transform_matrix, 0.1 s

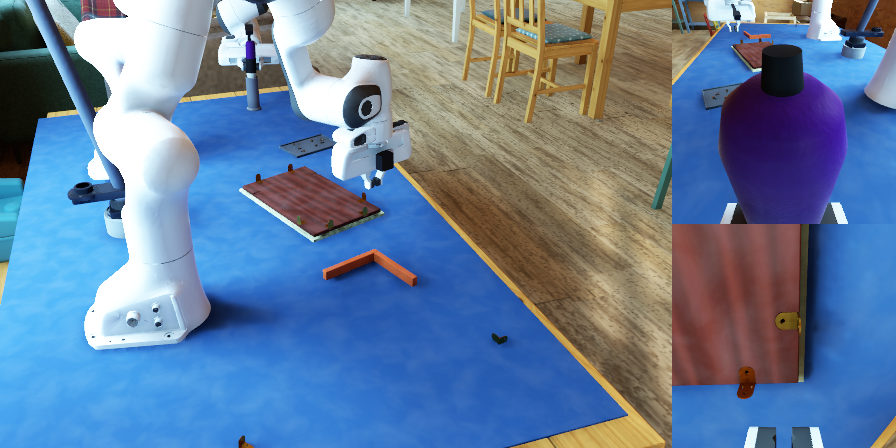R 543 -123 86, 2 -2 -100, 95 32 1, 9. L 425 694 140, -14 -95 -28, -99 14 4, 32. Camera 60 -1442 758, 25 84 -49, 96 -29 -2
right matrix: -0.319 0.947 0.021 0.543 0.947 0.320 -0.025 -0.123 -0.030 0.012 -0.999 0.086; gripper: 0.009
left matrix: -0.002 -0.990 -0.141 0.425 -0.287 0.136 -0.948 0.694 0.958 0.039 -0.284 0.140; gripper: 0.032

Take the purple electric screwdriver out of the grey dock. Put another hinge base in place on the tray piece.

right matrix: -0.305 0.952 0.015 0.547 0.952 0.305 -0.023 -0.176 -0.027 0.008 -1.000 0.089
left matrix: -0.002 -0.990 -0.140 0.425 -0.287 0.135 -0.948 0.694 0.958 0.038 -0.284 0.140; gripper: 0.000
